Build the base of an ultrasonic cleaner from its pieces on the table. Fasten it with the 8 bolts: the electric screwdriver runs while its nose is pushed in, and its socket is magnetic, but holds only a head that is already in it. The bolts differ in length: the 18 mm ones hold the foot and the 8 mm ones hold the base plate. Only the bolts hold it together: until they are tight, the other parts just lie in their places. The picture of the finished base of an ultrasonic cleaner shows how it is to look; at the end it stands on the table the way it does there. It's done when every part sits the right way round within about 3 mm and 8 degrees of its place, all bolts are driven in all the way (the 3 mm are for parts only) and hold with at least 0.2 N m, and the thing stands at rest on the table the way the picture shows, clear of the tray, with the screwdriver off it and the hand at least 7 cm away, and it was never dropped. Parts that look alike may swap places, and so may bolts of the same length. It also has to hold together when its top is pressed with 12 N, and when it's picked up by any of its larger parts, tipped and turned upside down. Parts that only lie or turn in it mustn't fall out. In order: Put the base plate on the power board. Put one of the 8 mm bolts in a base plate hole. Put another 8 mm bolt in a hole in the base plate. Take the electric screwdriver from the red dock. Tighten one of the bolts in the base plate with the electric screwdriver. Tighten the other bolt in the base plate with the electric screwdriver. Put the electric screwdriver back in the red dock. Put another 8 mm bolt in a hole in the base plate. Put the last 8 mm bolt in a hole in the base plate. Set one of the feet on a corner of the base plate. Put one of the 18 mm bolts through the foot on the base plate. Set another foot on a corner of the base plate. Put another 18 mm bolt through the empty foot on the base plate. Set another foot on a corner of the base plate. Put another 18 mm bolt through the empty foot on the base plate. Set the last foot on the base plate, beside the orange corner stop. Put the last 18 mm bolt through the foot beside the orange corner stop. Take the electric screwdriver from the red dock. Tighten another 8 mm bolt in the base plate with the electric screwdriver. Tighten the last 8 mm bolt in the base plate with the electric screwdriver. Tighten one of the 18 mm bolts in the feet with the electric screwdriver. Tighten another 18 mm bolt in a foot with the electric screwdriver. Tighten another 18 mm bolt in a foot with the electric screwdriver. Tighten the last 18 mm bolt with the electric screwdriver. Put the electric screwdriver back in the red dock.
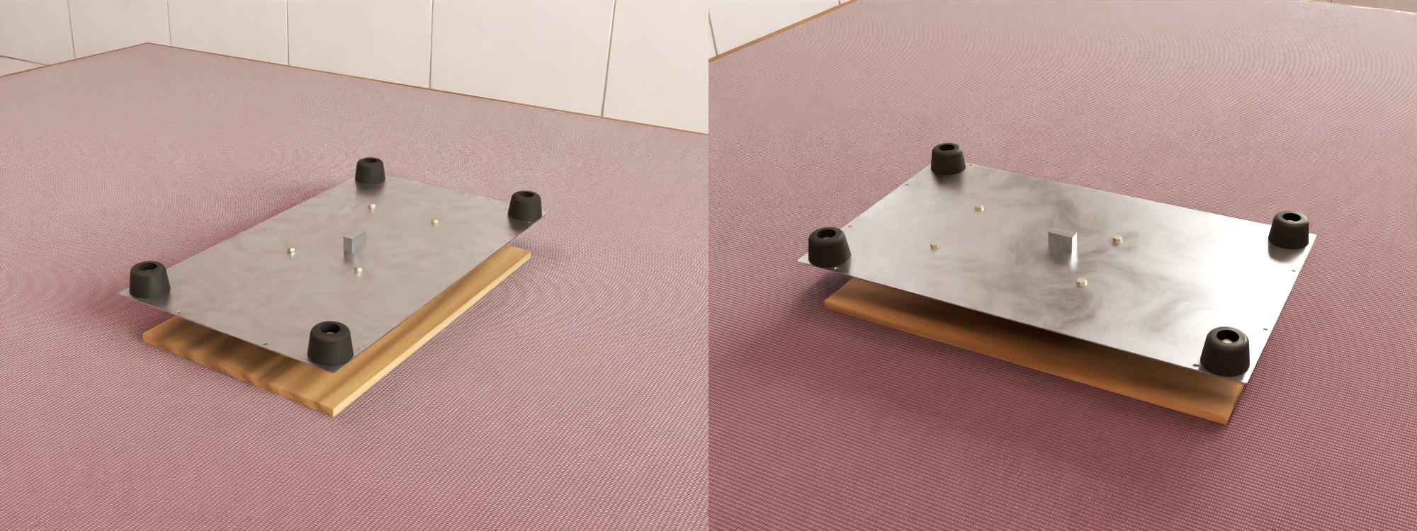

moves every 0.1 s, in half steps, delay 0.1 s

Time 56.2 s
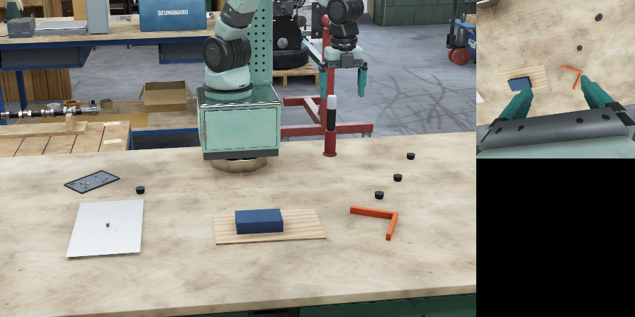C521 R570620673500600500599500510094e520524726

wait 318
R494502499500504500497
R478510497500512500500
R454518492500524500490
R429528486500538500500
R416532481500546500493
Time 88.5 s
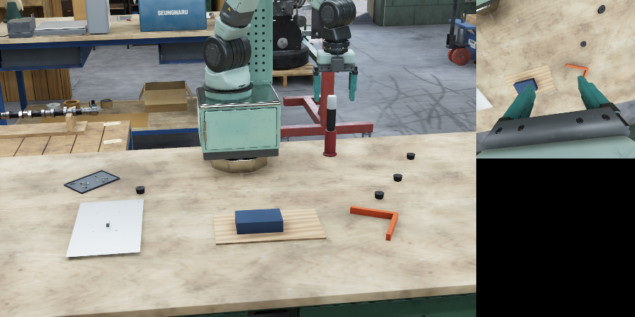C521 R561624671500600500600500492084e517523726

R409534479500552500500
R408536474500554500493
R410536470500554500500
R412534466500554500493
R413534461500556500500
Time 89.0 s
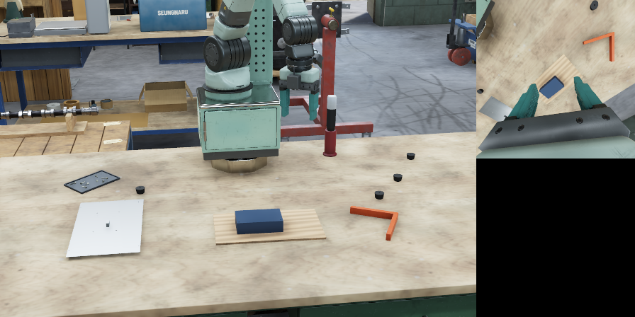C521 R536633663501600500583500444063e512523723

R413536461500556500492
R415538467500556503500
R410542473500558503493
R410540480500554500500
R405540484500554500494
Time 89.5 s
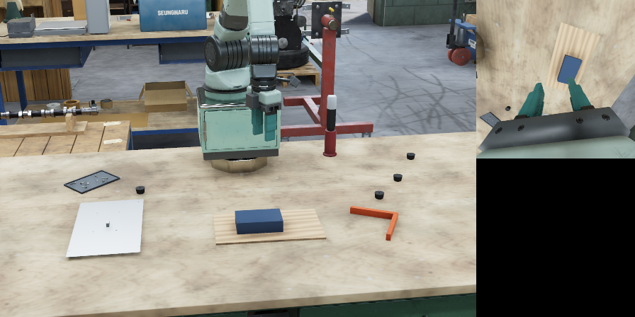C521 R511644655500600501542500409048e509528713

R407536493500552500500
R403536498498550501500
R404536500498548501500
R404536500500546500500
R407530500500542500500
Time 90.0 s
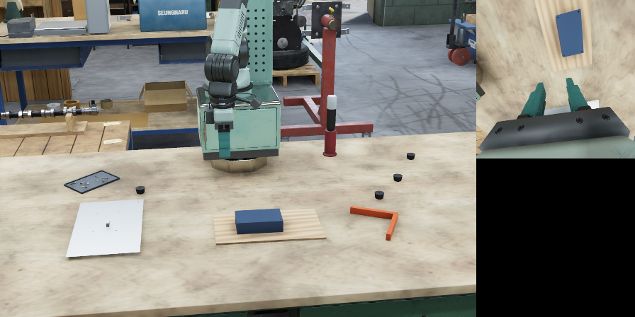C521 R487653654500600500500500400042e504531705

R407528500500542500503
R409530496500544500500
R410532490498546501500
R406534485498548501495
R406534485500550500500
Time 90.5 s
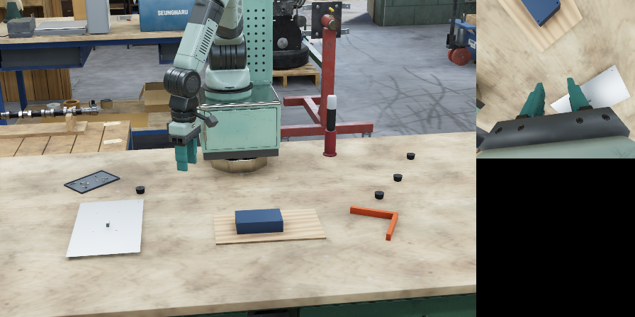C521 R459663652500600500455500411045e491540693

R408536484500550500500
R411538485500550500500
R406538485501552502500
R405540487498552501500
R408538484498550501500
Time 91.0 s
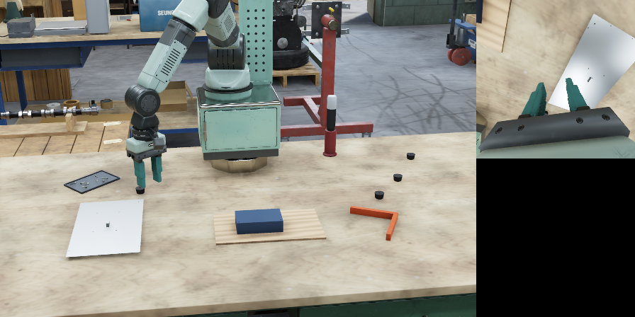C521 R433673648501600500418501443040e478555682

R407538483500552500500
R402540479500552500500
R410540480498548501500
R428538487498540501500
R452534493498526501500
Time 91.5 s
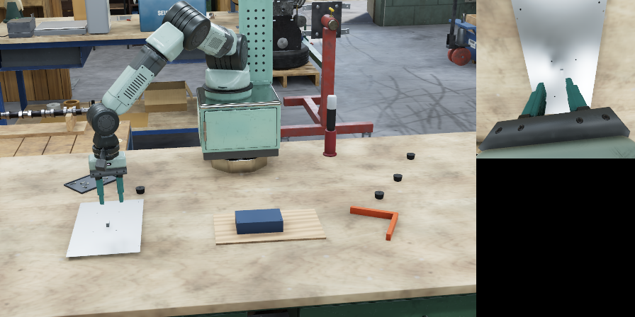C521 R411683644501600500402501482040e467570676

R476530498498512501500
R494524499
R500512497500500500500
hold
hold
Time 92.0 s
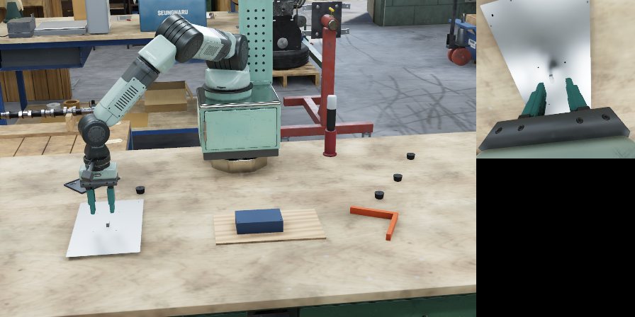C521 R406689644501600500400501490040e462578674

hold
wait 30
R503504500
R508512501501500502500
R510520500501500502494
R512528499
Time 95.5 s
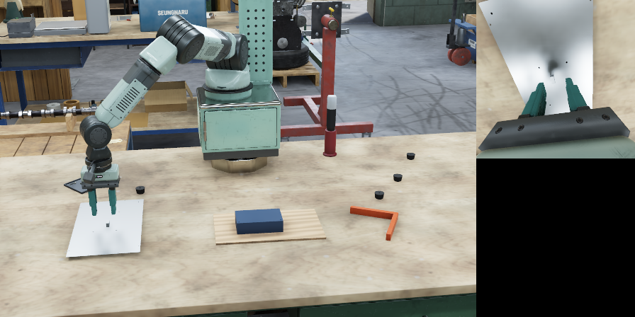C521 R407691644500600500400500490040e462579674

R509530498500500500488
R504528499
R500526500500500500494
R500518500
R500510500500500500478
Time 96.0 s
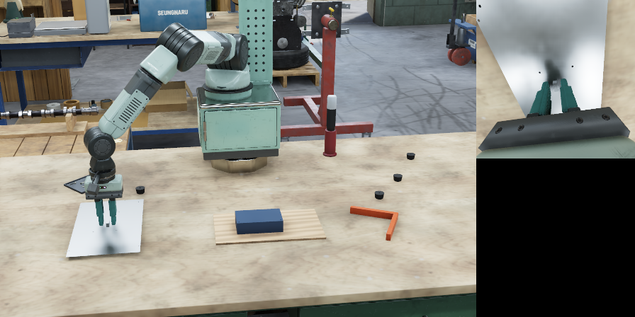C521 R409698644500600501400500490022e462584672

hold
R500502500
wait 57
R500494500
R500476500
R504450499498498501500
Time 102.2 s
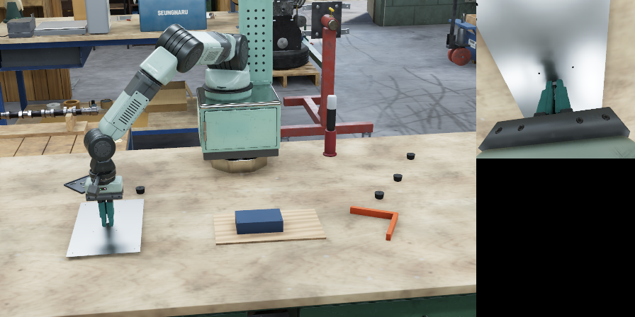C521 R409697644500600501400500490007e462583672

R515424496500492500500
R538426497500482500500
R568456501500472500500
R591478504500464500500
R594486502500460500500e544454512
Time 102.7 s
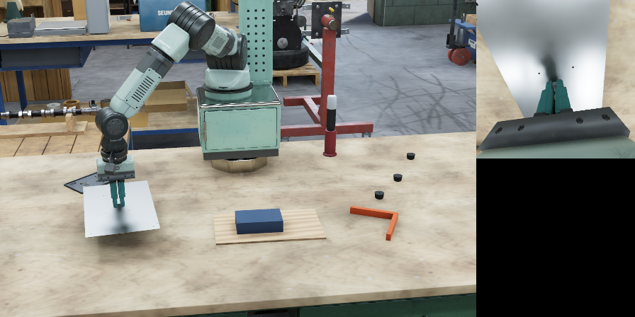C521 R423684644499600500405499470007e473568675

R597488499502458499500
R597488499502460499500
R599488498500462500500
R608490496499460498500
R605494496502460499500
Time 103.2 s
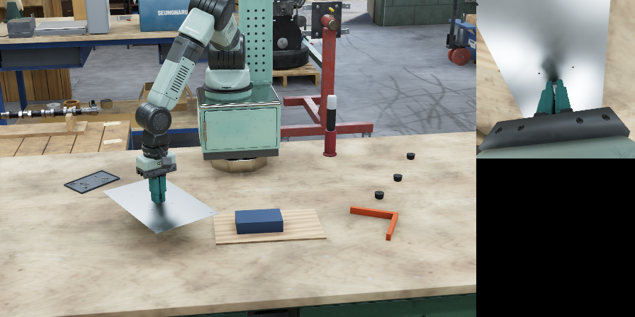C521 R450681643499600500423499436007e486558679

R602496496502460499500
R602496496499460498500
R599494498499462498500
R599496498502460499500
R602500498502460499500
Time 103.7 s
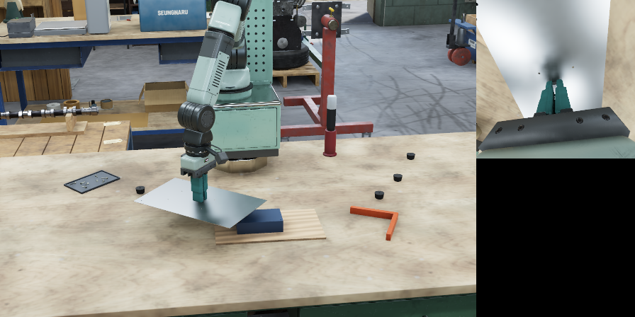C521 R478681642500600500453500412007e500554682

R604502499500460500500
R603502497500460500500
R600504497500460500500
R597506499499460498500
R588510501499464498500
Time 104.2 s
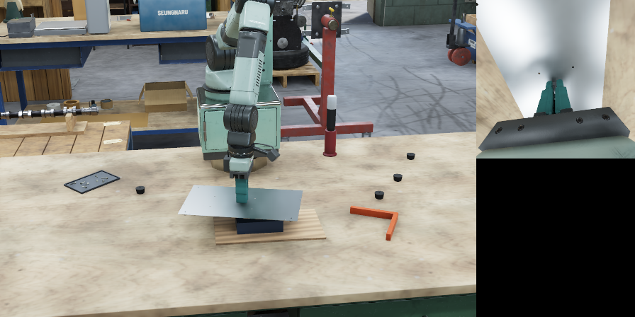C521 R506682641500600500490500400007e515554684

R577514499500470500500
R554518499500480500500
R523522500
R506518501502498499500
hold
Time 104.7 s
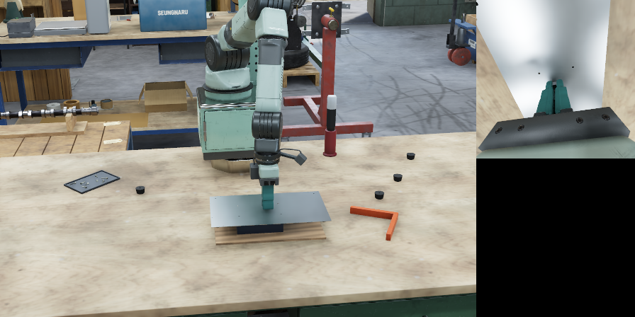C521 R518688641500600500507500400007e521558684

R500500500500500500500
hold
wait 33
R499500498500498500500
R499504498501496502500
R500504497
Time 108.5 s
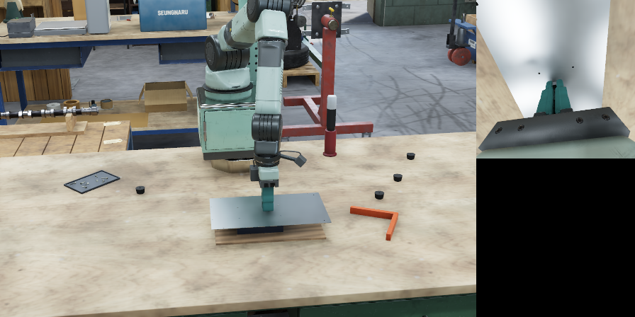C521 R518688641500600500507500400007e521559683

R502504499
hold
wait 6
R500498500
R500500500
hold
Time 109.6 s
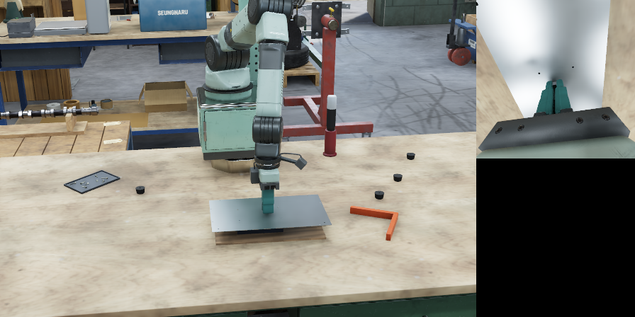C521 R518690641500600501508501400007e521561682

R500500500
R500500500
R500500500
R500500500
R500500500
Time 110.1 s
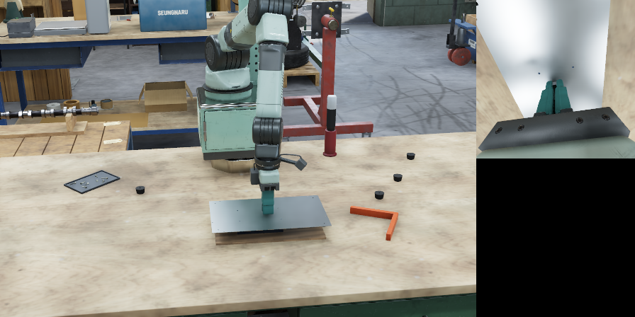C521 R518691641500600501508501400007e521561682

R500500500
hold
hold
hold
hold
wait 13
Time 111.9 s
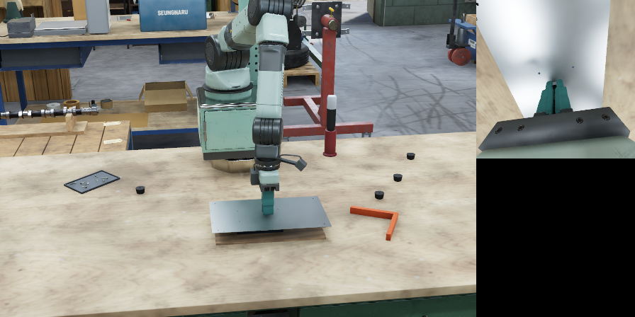C521 R518691641500600501508501400007e521561682

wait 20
R499498498
hold
R499500498
hold
R500500497500502500500
R500498497
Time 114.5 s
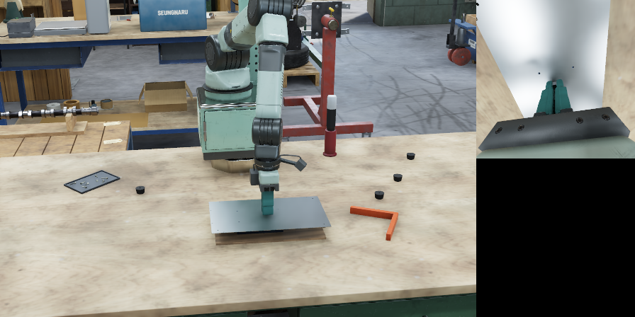C521 R518691641500600501508501400007e521562682

hold
R499500498
hold
hold
hold
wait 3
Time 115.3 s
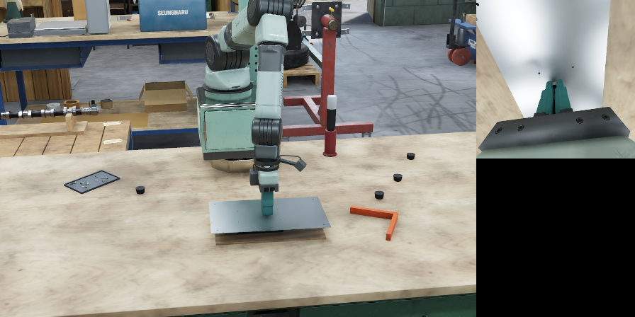C521 R517691640500600501508501400007e521562682

Re512504503
hold
hold
R500498500
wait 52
R500502500500500500523
hold
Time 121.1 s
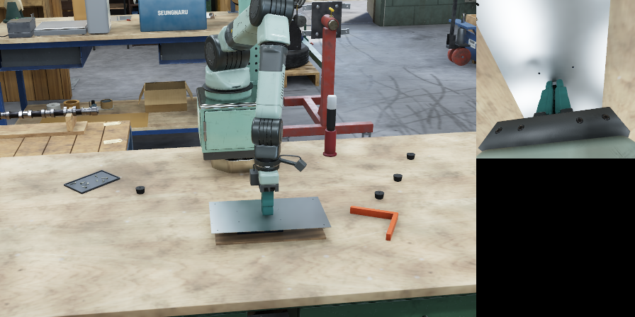C521 R518691640500600501508501400007e523562682

hold
hold
hold
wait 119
R500498500
R498484501
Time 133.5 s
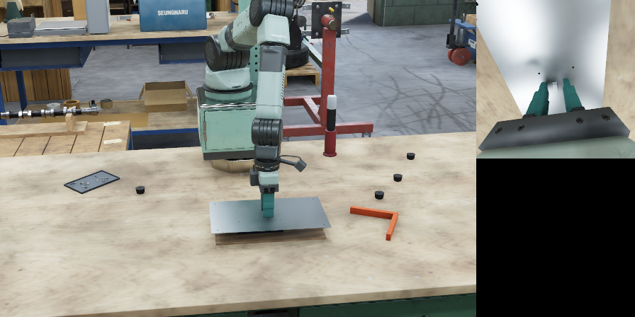C521 R518691640500600501508501400030e523562682

R498466504500500500508
R473460518500498500500
R438462534500494500516
R413470543500490500500
R404480545500490500507
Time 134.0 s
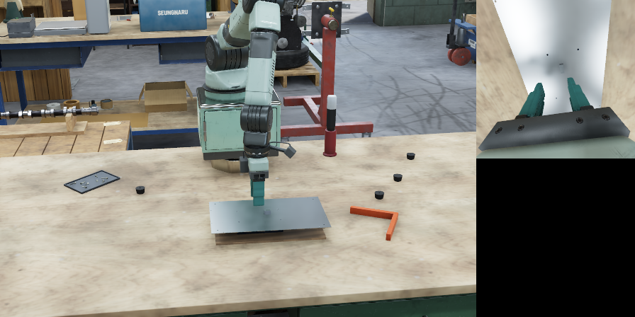C521 R506682647500600500512500401046e514552686

R397488533500492500500
R395492517500492500508
R394492510501492502500
R398488507501492502509
R398486512500492500500
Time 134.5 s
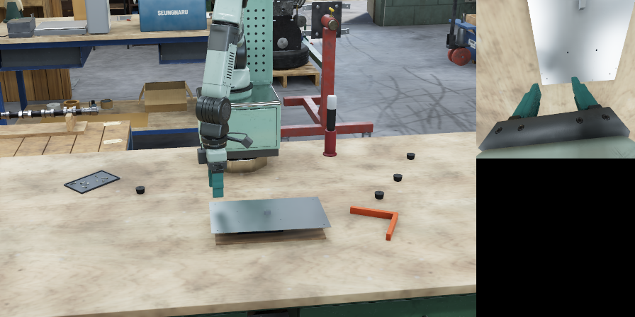C521 R480679652500600500519500402068e497547686

R402488519500492500508
R405488527500492500500
R403488531500490500509
R401490538501490502500
R399492546501492502500
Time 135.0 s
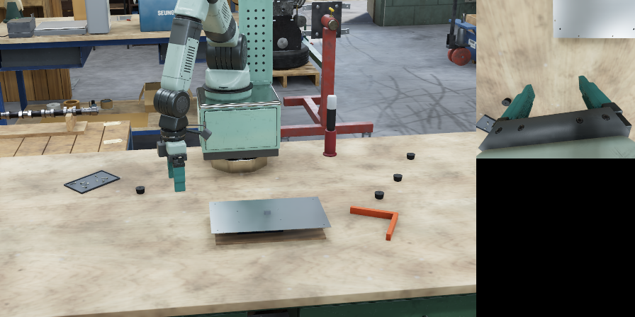C521 R453676659500600500527500404087e477545690

R401492552500492500500
R403490558500490500500
R412488559500490500500
R415488564500492500506
R418488567500492500500
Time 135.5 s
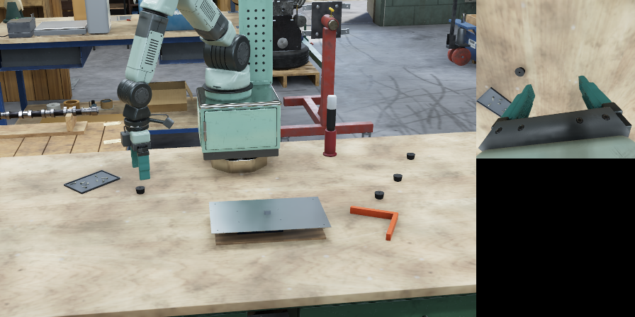C521 R425672676500600500536500407087e455542702

R420484570501490502500
R424482575501490502497
R432486579500490500500
R443490583500492500500
R449494591500492500500
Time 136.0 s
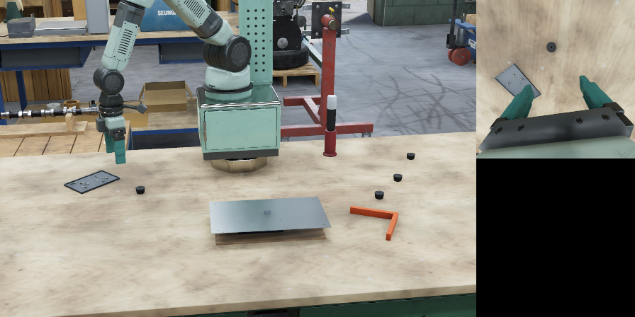C521 R407669694500600500544500410090e444540714

R447496590500490500500
R441496582502490499500
R442496569503492500500
R445498564501494502500
R456500551500496500500
